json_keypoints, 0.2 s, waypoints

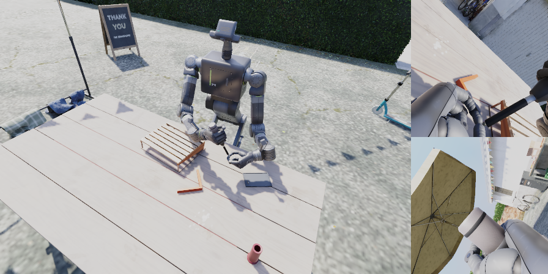R 489 213 315, -42 76 50, 90 43 10, 0, tips 36 63 103, 20 36 71, 6 34 70, -9 30 67, -21 29 65. L 477 229 124, -7 -99 -13, -97 4 22, 0, tips 18 -41 105, 20 -54 107, 7 -45 63, -10 -43 56, -22 -42 51. Base. Camera 1292 431 948, -70 -29 -65, -42 90 5
{"right": {"points": [538.8, 122.8, 254.0, 479.8, 209.2, 313.5, 497.7, 217.8, 315.6], "thumb": [35.5, 62.8, 103.1], "index": [19.6, 35.6, 70.6], "middle": [5.5, 34.0, 70.4], "ring": [-8.9, 29.6, 66.7], "little": [-21.3, 28.6, 64.9]}, "left": {"points": [485.1, 347.6, 139.4, 466.8, 229.4, 125.8, 486.3, 228.6, 121.3], "thumb": [17.9, -41.0, 105.5], "index": [20.4, -53.6, 106.8], "middle": [6.8, -45.0, 62.9], "ring": [-9.8, -43.1, 55.9], "little": [-22.2, -42.1, 51.0]}, "base": [0.0, 0.0, 0.000]}

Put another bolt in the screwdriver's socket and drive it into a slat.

{"right": {"points": [538.5, 123.0, 253.8, 479.4, 209.6, 313.1, 497.4, 218.2, 315.1], "thumb": [33.9, 65.7, 101.4], "index": [21.5, 45.6, 55.7], "middle": [5.0, 43.1, 58.4], "ring": [-10.7, 42.7, 51.8], "little": [-22.0, 38.7, 47.2]}, "left": {"points": [486.4, 345.0, 144.1, 468.1, 226.7, 130.4, 487.6, 225.9, 126.0], "thumb": [19.6, -53.1, 98.4], "index": [22.2, -39.8, 97.0], "middle": [6.8, -44.3, 62.9], "ring": [-10.8, -43.2, 55.9], "little": [-21.6, -41.3, 51.2]}, "base": [-0.1, 0.0, 0.000]}
